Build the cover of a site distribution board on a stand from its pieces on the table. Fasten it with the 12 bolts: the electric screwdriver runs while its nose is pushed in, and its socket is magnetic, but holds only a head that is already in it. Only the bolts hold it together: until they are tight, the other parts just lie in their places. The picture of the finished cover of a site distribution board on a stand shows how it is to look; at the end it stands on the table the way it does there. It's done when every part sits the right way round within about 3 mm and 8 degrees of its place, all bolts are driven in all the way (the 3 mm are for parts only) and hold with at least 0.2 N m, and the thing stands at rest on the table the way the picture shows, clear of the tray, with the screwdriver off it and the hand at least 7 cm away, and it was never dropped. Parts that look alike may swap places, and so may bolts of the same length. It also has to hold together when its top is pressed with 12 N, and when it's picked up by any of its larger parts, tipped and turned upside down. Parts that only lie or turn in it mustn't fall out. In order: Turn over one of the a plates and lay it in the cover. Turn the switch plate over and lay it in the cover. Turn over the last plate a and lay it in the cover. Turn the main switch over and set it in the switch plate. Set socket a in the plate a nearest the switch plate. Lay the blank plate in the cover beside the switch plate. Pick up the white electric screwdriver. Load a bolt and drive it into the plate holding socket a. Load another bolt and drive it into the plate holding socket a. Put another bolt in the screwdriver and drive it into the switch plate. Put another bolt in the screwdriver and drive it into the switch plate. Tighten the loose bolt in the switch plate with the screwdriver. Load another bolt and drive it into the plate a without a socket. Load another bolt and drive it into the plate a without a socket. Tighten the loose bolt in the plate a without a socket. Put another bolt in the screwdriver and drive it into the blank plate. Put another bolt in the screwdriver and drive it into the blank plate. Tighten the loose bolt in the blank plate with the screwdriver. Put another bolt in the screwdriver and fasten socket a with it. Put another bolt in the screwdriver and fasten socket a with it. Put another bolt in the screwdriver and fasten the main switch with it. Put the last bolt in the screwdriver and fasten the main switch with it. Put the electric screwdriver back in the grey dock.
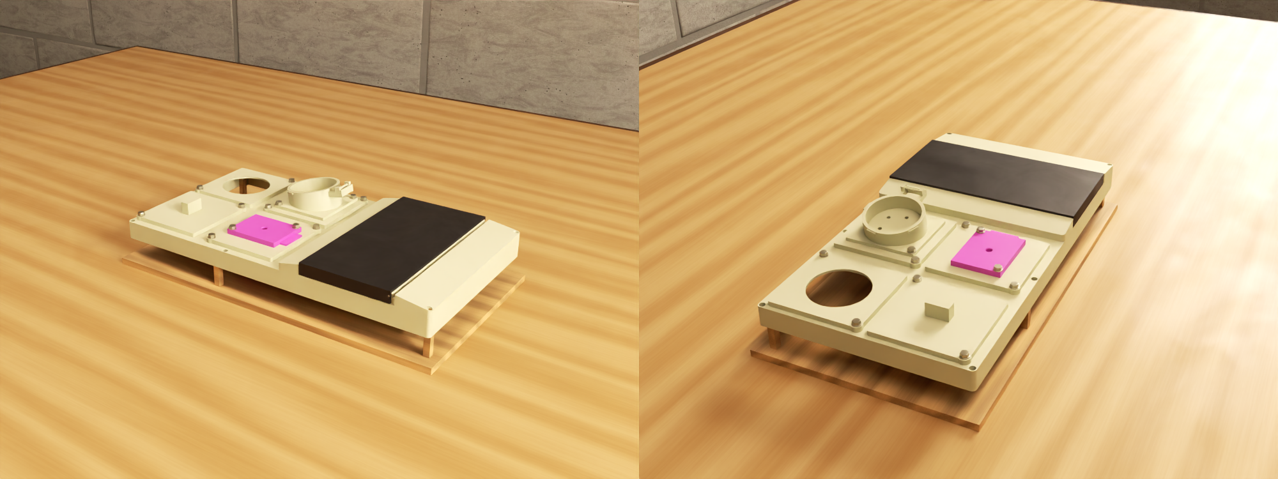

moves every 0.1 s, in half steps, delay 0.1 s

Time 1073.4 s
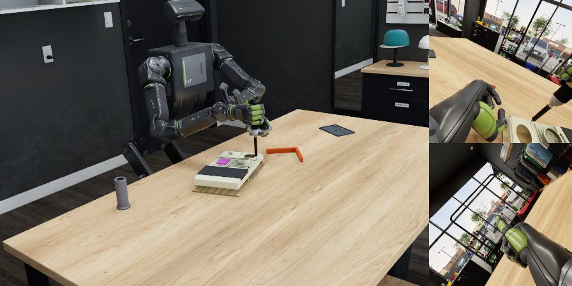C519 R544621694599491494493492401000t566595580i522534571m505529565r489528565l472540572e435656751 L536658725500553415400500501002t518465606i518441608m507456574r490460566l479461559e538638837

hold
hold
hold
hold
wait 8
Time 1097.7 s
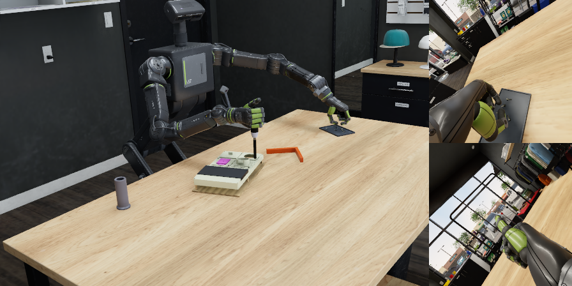C519 R544625695600493494494491401000t566595580i522534571m505529565r489528564l472540572e434658752 L630676799500600491407503536002t518465606i518441608m507456574r490460566l479461559e569614878

L417490434494504506500e496496474
L420488434495504508500
L421488436495506508500
L417492438494506506500
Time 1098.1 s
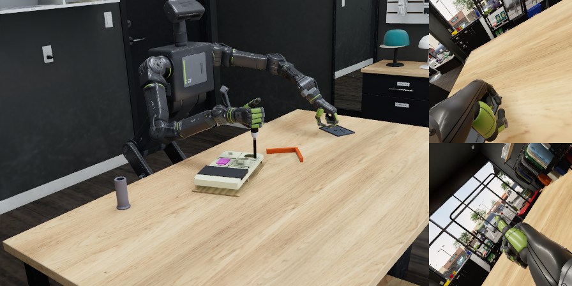C519 R544625695600493494494491401000t566595580i522534571m505529565r489528564l472540572e434658752 L612674784495599487408500539002t518465606i518441608m507456574r490460566l479461559e568614872

L419494437494506506500
L422494438495504508500e488500458
L426496440497504507500
L426492440496506505500
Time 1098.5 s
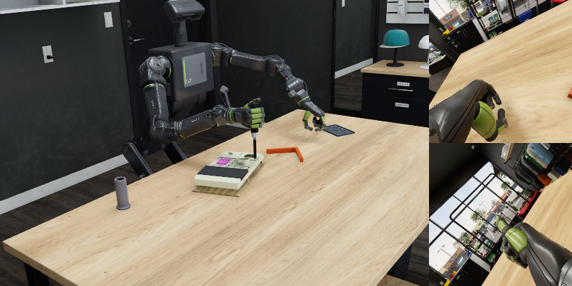C519 R544625695600493494494491401000t566595580i522534571m505529565r489528564l472540572e434658752 L595673770490598483409498542002t518465606i518441608m507456574r490460566l479461559e566615863

L426490440494506506500
L423490439494504506500e478500453
L420488439494504506500
L419486437494504506500
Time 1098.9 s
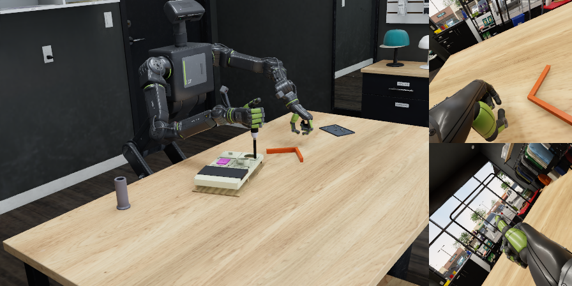C519 R544625695600493494494491401000t566595580i522534571m505529565r489528564l472540572e434658752 L578671756485597480411496546002t518465606i518441608m507456574r490460566l479461559e561615853

L420488434494506506500
L422492435494506506500e463500443
L421492440494504506500
L422492445494504506500
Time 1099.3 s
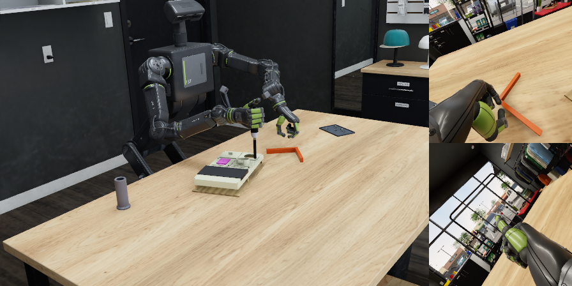C519 R544625695600493494494491401000t566595580i522534571m505529565r489528564l472540572e434658752 L561669742479595477414493550002t518465606i518441608m507456574r490460566l479461559e553616841

L431492449494504506500
L444492455496504505500
L461494470
L476496484498502501500
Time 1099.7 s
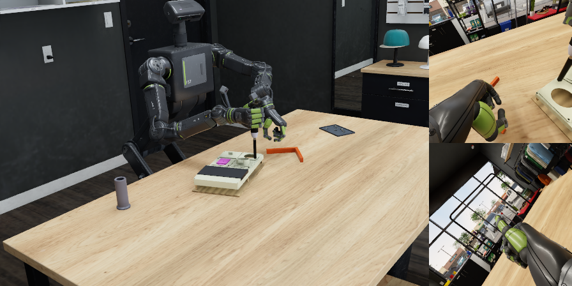C519 R544625695600492494494491401000t566595580i522534571m505529565r489528564l472540572e434658752 L546668731475594475415492553002t518465606i518441608m507456574r490460566l479461559e545617832

L490496495498500501500
hold
hold
hold
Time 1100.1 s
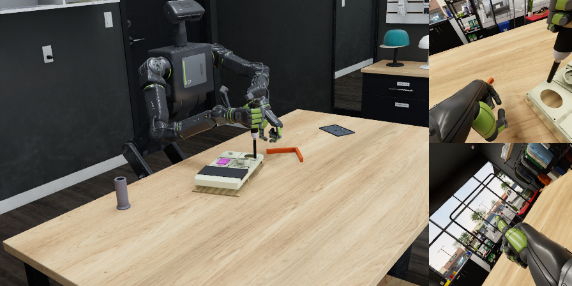C519 R544625695600492494494491401000t566595580i522534571m505529565r489528564l472540572e434658752 L544668729475593474415492553002t518465606i518441608m507456574r490460566l479461559e544617832

hold
hold
hold
hold
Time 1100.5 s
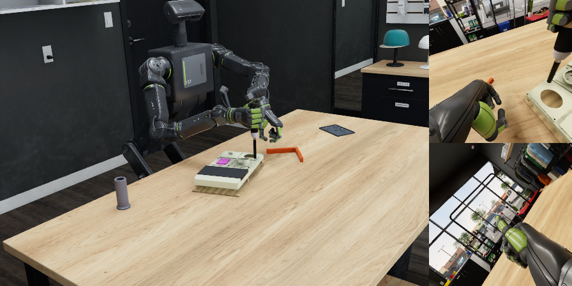C519 R544625695600492494494491401000t566595580i522534571m505529565r489528564l472540572e434658752 L544668729475593474415492553002t518465606i518441608m507456574r490460566l479461559e544617832

hold
hold
hold
hold
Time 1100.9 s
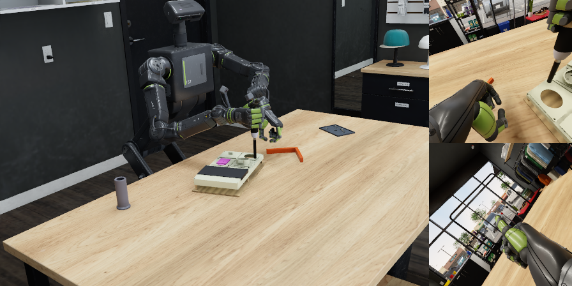C519 R544625695600492494494491401000t566595580i522534571m505529565r489528564l472540572e434658752 L544668729475593474415492553002t518465606i518441608m507456574r490460566l479461559e544617832

hold
hold
hold
hold
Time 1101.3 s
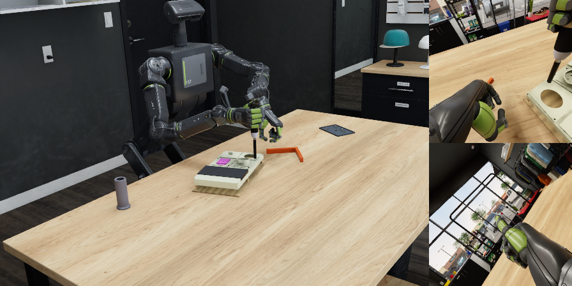C519 R544625695600492494494491401000t566595580i522534571m505529565r489528564l472540572e434658752 L544668729475593474415492553002t518465606i518441608m507456574r490460566l479461559e544617832

hold
hold
hold
hold
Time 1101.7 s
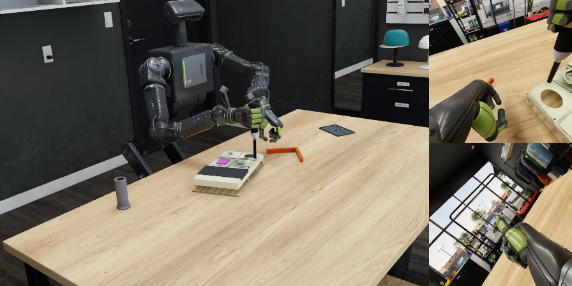C519 R544625695600492494494491401000t566595580i522534571m505529565r489528564l472540572e434658752 L544668729475593474415492553002t518465606i518441608m507456574r490460566l479461559e544617832

hold
hold
hold
hold
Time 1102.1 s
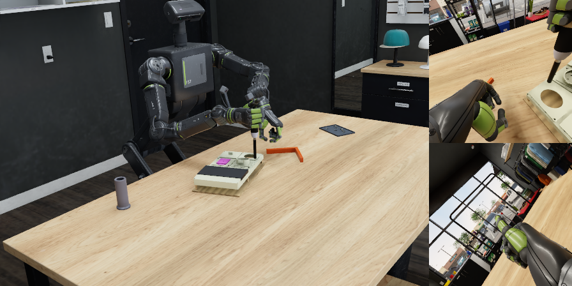C519 R544625695600492494494491401000t566595580i522534571m505529565r489528564l472540572e434658752 L544668729475593474415492553002t518465606i518441608m507456574r490460566l479461559e544617832

hold
hold
hold
hold
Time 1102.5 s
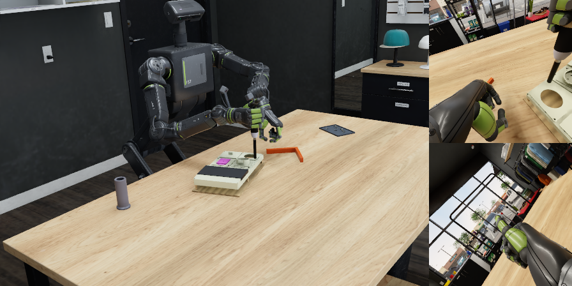C519 R544625695600492494494491401000t566595580i522534571m505529565r489528564l472540572e434658752 L544668729475593474415492553002t518465606i518441608m507456574r490460566l479461559e544617832

hold
hold
hold
hold
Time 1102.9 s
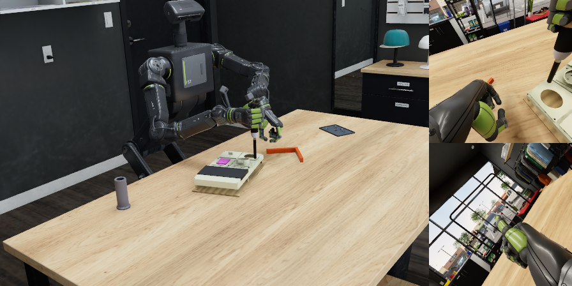C519 R544625695600492494494491401000t566595580i522534571m505529565r489528564l472540572e434658752 L544668729475593474415492553002t518465606i518441608m507456574r490460566l479461559e544617832

hold
hold
hold
hold
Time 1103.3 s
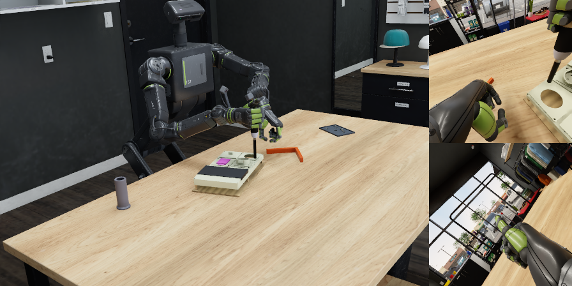C519 R544625695600492494494491401000t566595580i522534571m505529565r489528564l472540572e434658752 L544668729475593474415492553002t518465606i518441608m507456574r490460566l479461559e544617832

hold
hold
hold
hold
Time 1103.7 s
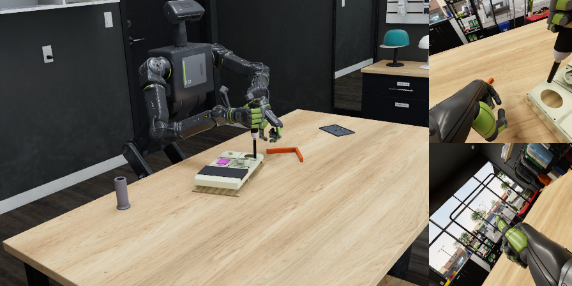C519 R544625695600492494494491401000t566595580i522534571m505529565r489528564l472540572e434658752 L544668729475593474415492553002t518465606i518441608m507456574r490460566l479461559e544617832

hold
hold
hold
hold
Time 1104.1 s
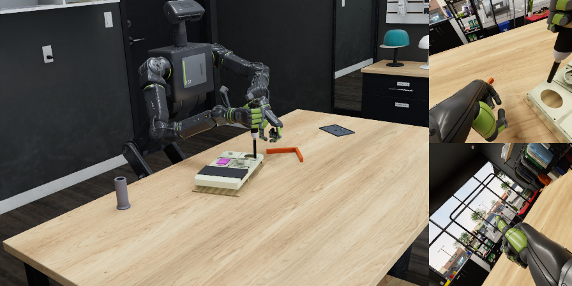C519 R544625695600492494494491401000t566595580i522534571m505529565r489528564l472540572e434658752 L544668729475593474415492553002t518465606i518441608m507456574r490460566l479461559e544617832

hold
hold
hold
hold
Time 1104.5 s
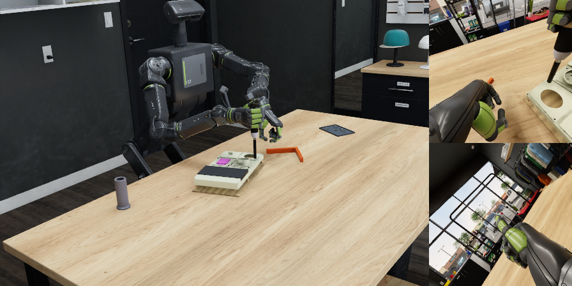C519 R544625695600492494494491401000t566595580i522534571m505529565r489528564l472540572e434658752 L544668729475593474415492553002t518465606i518441608m507456574r490460566l479461559e544617832

hold
hold
hold
hold
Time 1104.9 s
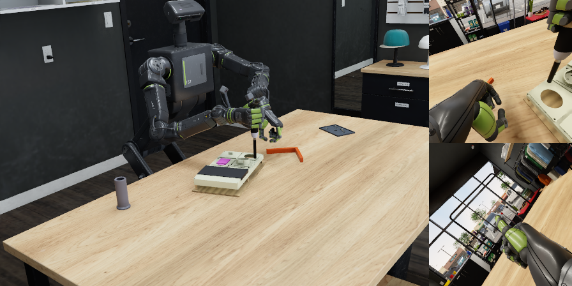C519 R544625695600492494494491401000t566595580i522534571m505529565r489528564l472540572e434658752 L544668729475593474415492553002t518465606i518441608m507456574r490460566l479461559e544617832

hold
hold
hold
hold
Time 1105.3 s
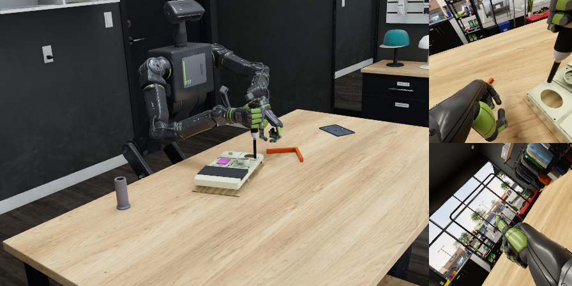C519 R544625695600492494494491401000t566595580i522534571m505529565r489528564l472540572e434658752 L544668729475593474415492553002t518465606i518441608m507456574r490460566l479461559e544617832

hold
hold
hold
hold
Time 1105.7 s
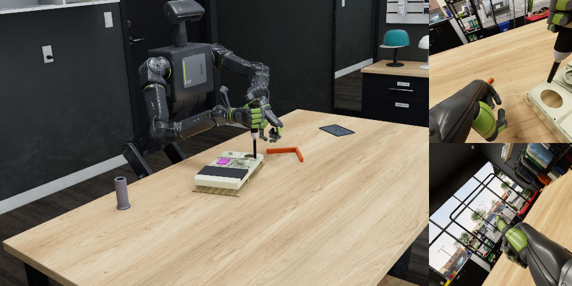C519 R544625695600492494494491401000t566595580i522534571m505529565r489528564l472540572e434658752 L544668729475593474415492553002t518465606i518441608m507456574r490460566l479461559e544617832

hold
hold
hold
hold
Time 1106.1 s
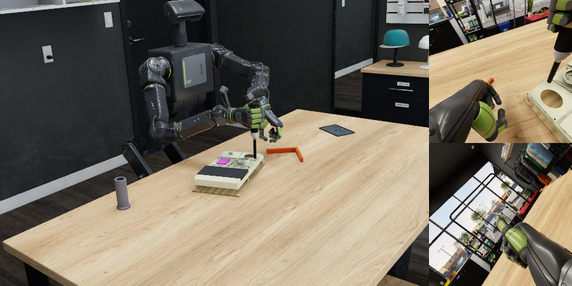C519 R544625695600492494494491401000t566595580i522534571m505529565r489528564l472540572e434658752 L544668729475593474415492553002t518465606i518441608m507456574r490460566l479461559e544617832

hold
hold
hold
hold
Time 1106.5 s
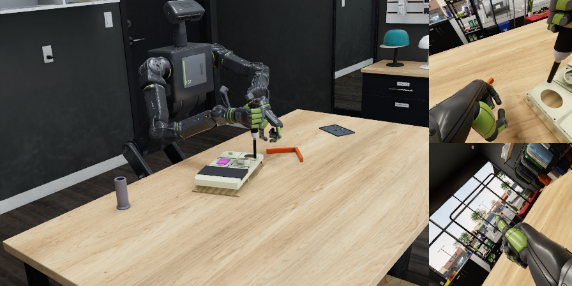C519 R544625695600492494494491401000t566595580i522534571m505529565r489528564l472540572e434658752 L544668729475593474415492553002t518465606i518441608m507456574r490460566l479461559e544617832

hold
hold
hold
hold
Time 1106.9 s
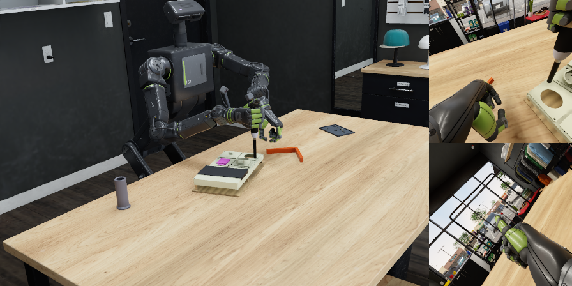C519 R544625695600492494494491401000t566595580i522534571m505529565r489528564l472540572e434658752 L544668729475593474415492553002t518465606i518441608m507456574r490460566l479461559e544617832

hold
hold
hold
hold
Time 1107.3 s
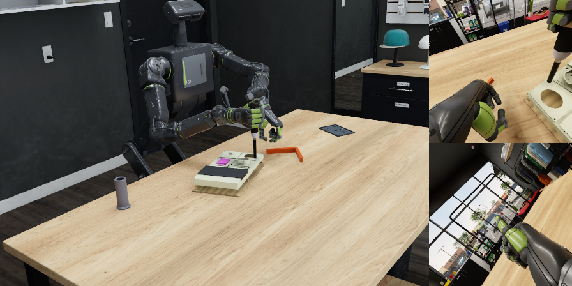C519 R544625695600492494494491401000t566595580i522534571m505529565r489528564l472540572e434658752 L544668729475593474415492553002t518465606i518441608m507456574r490460566l479461559e544617832

hold
hold
hold
hold
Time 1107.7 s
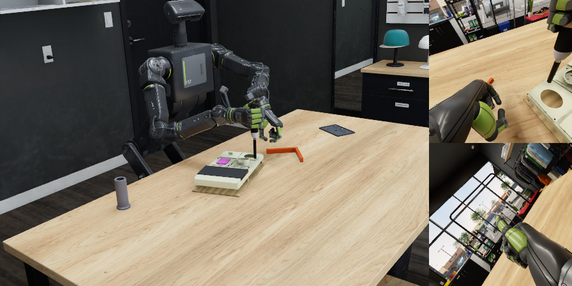C519 R544625695600492494494491401000t566595580i522534571m505529565r489528564l472540572e434658752 L544668729475593474415492553002t518465606i518441608m507456574r490460566l479461559e544617832

hold
hold
hold
hold
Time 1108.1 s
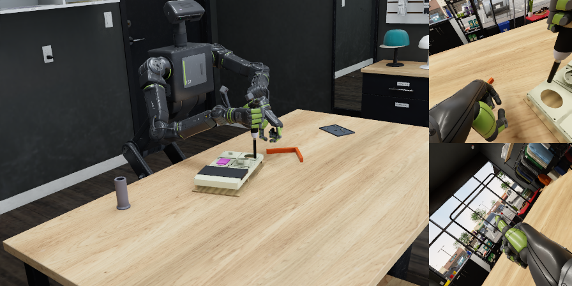C519 R544625695600492494494491401000t566595580i522534571m505529565r489528564l472540572e434658752 L544668729475593474415492553002t518465606i518441608m507456574r490460566l479461559e544617832

hold
hold
hold
hold
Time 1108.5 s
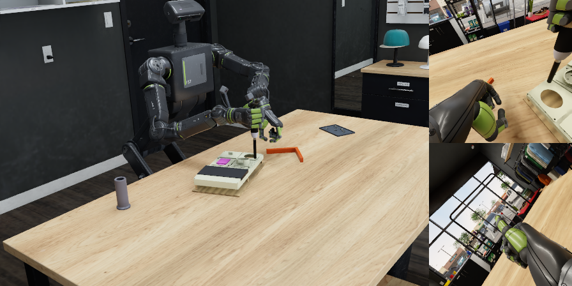C519 R544625695600492494494491401000t566595580i522534571m505529565r489528564l472540572e434658752 L544668729475593474415492553002t518465606i518441608m507456574r490460566l479461559e544617832

hold
hold
hold
hold
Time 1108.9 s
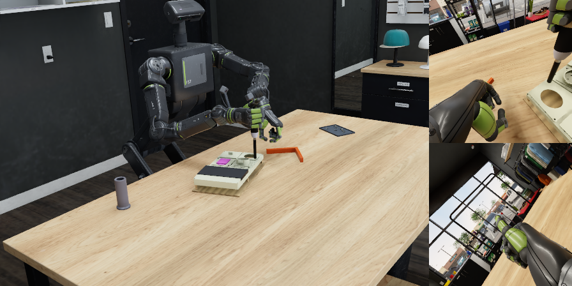C519 R544625695600492494494491401000t566595580i522534571m505529565r489528564l472540572e434658752 L544668729475593474415492553002t518465606i518441608m507456574r490460566l479461559e544617832

hold
hold
hold
hold
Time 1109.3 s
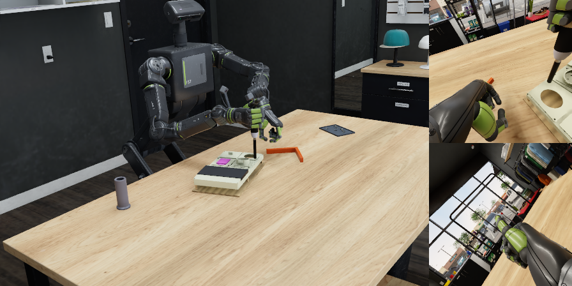C519 R544625695600492494494491401000t566595580i522534571m505529565r489528564l472540572e434658752 L544668729475593474415492553002t518465606i518441608m507456574r490460566l479461559e544617832

hold
hold
hold
hold
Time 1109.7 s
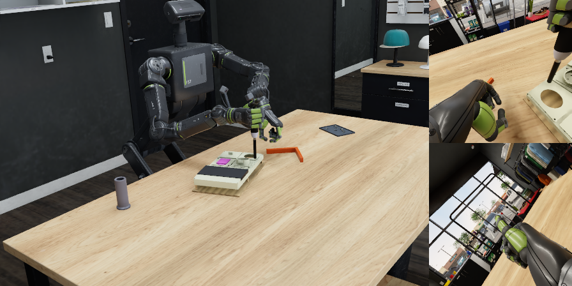C519 R544625695600492494494491401000t566595580i522534571m505529565r489528564l472540572e434658752 L544668729475593474415492553002t518465606i518441608m507456574r490460566l479461559e544617832

hold
hold
hold
hold
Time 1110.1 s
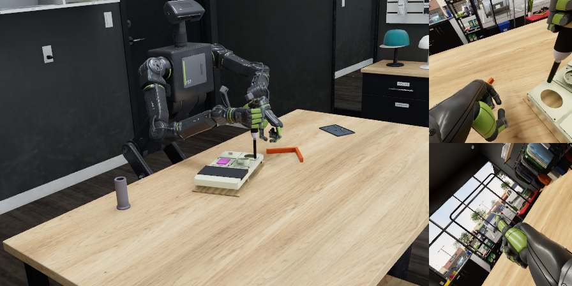C519 R544625695600492494494491401000t566595580i522534571m505529565r489528564l472540572e434658752 L544668729475593474415492553002t518465606i518441608m507456574r490460566l479461559e544617832

R502506503
R502504503
hold
hold
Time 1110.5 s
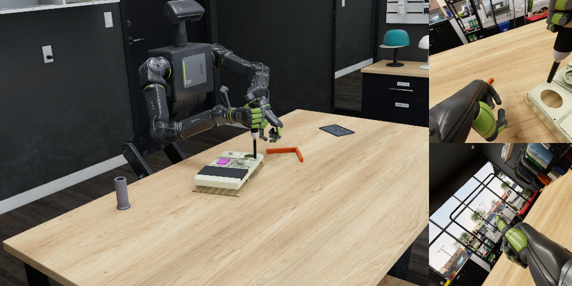C519 R544624695600493494494491401000t566595580i522534571m505529565r489528564l472540572e434658752 L544668729475593474415492553002t518465606i518441608m507456574r490460566l479461559e544617832

hold
R499508503
hold
hold
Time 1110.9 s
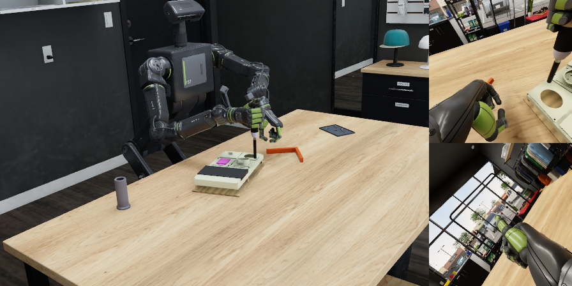C519 R544625695600493494494491401000t566595580i522534571m505529565r489528564l472540572e434658752 L544668729475593474415492553002t518465606i518441608m507456574r490460566l479461559e544617832

R499508503
hold
R499508503
hold
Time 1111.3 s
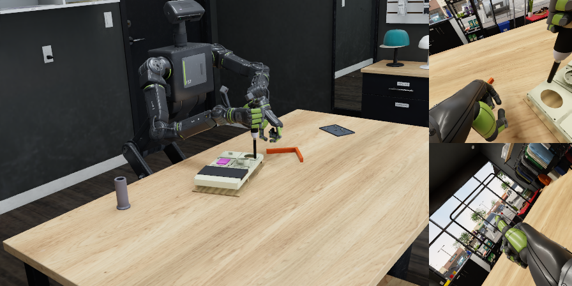C519 R544625695600493494494491401000t566595580i522534571m505529565r489528564l472540572e434658752 L544668729475593474415492553002t518465606i518441608m507456574r490460566l479461559e544617832

hold
hold
hold
hold
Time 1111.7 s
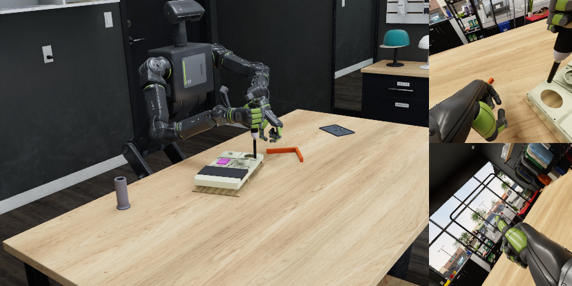C519 R544625695600493494494491401000t566595580i522534571m505529565r489528564l472540572e434658752 L544668729475593474415492553002t518465606i518441608m507456574r490460566l479461559e544617832

hold
hold
hold
hold
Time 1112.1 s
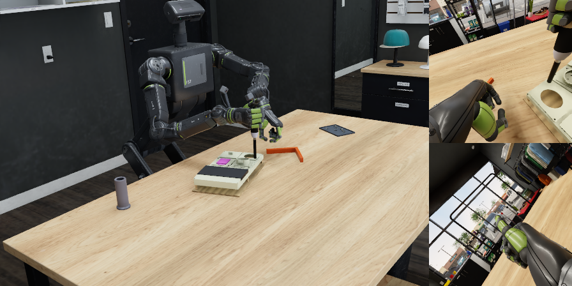C519 R544625695600493494494491401000t566595580i522534571m505529565r489528564l472540572e434658752 L544668729475593474415492553002t518465606i518441608m507456574r490460566l479461559e544617832

hold
hold
hold
hold
